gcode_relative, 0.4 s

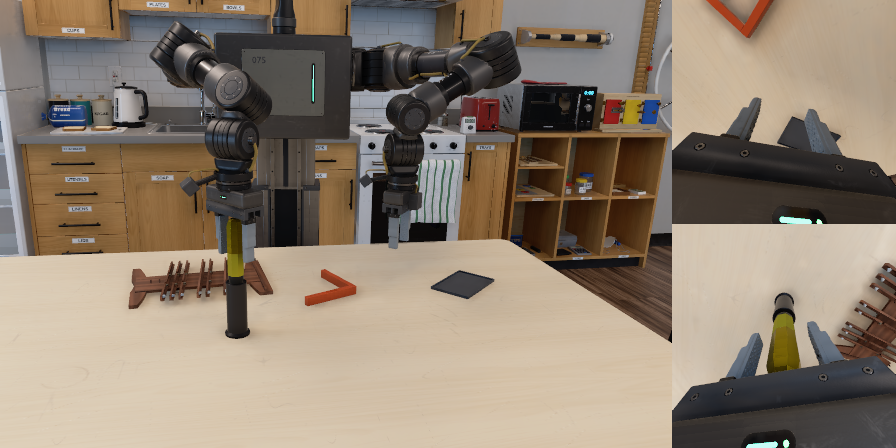R 650 -75 168, 0 0 -100, -71 -71 0, 62. L 426 272 122, 0 0 -100, -86 51 0, 60. Base. Camera 1658 42 503, -96 6 -27, 6 100 2

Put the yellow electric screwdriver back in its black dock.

T1 G91 G1 X-0.5 Y0.4 Z32.5
